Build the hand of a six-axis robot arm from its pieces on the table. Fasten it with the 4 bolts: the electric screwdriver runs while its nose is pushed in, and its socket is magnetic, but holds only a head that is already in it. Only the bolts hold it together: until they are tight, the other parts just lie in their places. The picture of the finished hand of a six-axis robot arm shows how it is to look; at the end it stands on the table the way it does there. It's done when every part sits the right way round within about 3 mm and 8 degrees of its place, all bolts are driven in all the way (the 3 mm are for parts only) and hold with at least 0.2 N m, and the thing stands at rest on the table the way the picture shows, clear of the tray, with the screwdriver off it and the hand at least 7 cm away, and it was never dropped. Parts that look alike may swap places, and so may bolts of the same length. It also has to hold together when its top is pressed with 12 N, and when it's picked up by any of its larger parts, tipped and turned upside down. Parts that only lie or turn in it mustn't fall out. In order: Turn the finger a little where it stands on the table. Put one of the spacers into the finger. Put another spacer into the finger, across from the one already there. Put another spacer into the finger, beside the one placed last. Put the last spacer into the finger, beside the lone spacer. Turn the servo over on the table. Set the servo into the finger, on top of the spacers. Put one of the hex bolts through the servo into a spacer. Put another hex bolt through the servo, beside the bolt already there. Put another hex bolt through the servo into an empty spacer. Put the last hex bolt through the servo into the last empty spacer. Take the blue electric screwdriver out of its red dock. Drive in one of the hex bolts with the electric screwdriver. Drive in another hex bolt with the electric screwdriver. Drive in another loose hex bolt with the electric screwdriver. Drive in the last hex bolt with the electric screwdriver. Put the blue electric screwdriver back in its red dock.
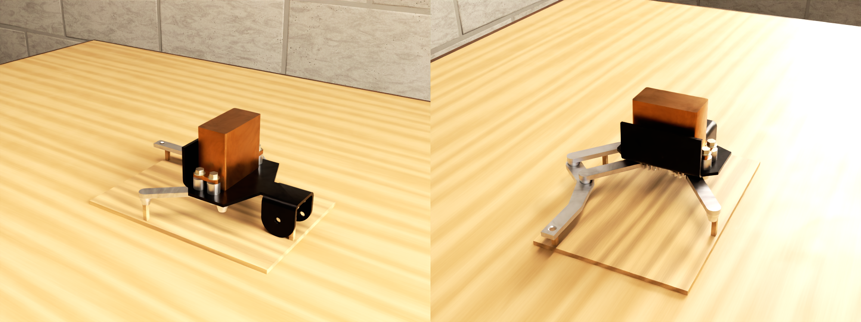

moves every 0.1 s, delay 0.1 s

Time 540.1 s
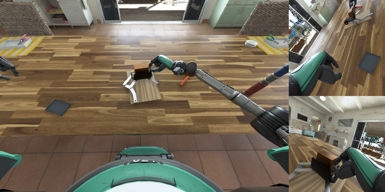C556 R511597364433572517460445573000t515537623i516559625m506545563r490543556l478542551e600570269 L350578331499600500430499428007t514469624i516437625m507457574r490460566l479461559e373540246 E499549

hold
hold
hold
hold
hold
hold
hold
hold
hold
hold
hold
Rt501507498
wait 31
R500500500
R499501500
hold
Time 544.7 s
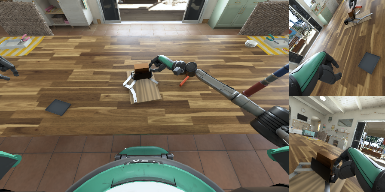C556 R511597364433572517460445573000t515537623i516559625m506545563r490543556l478542551e600570269 L350578331499600500430499428007t514469624i516437625m507457574r490460566l479461559e373540246 E499549

R500501500
hold
R500501500
hold
